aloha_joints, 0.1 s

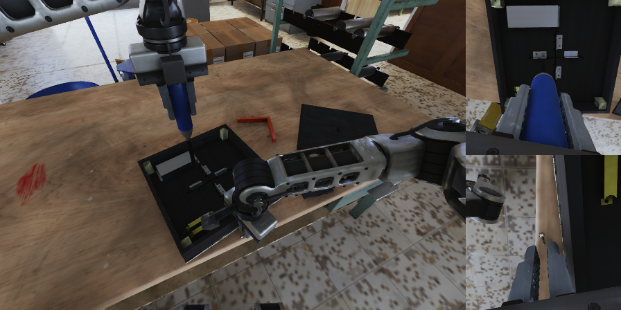R joints 70 23 -101 116 -115 82 -32, 300 -36 790, 0 0 -100, 79 62 0, 11. L joints 100 29 -85 95 -80 99 -93, 445 96 1036, 0 0 -100, 34 -94 0, 31. Torso joints 395. Base. Head -1 48. Camera 119 -1 1266, 67 -1 -75, -1 -100 0
[1.747, 0.506, -1.487, 1.651, -1.399, 1.726, -1.628, 0.29, 1.226, 0.401, -1.768, 2.018, -2.003, 1.422, -0.551, 0.10, 0.395, 0.000, 0.000, 0.000, -0.014, 0.842]

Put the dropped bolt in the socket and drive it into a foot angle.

[1.748, 0.506, -1.486, 1.652, -1.399, 1.727, -1.626, 0.00, 1.220, 0.399, -1.772, 2.008, -2.010, 1.415, -0.556, 0.10, 0.395, 0.000, 0.000, 0.000, -0.015, 0.842]
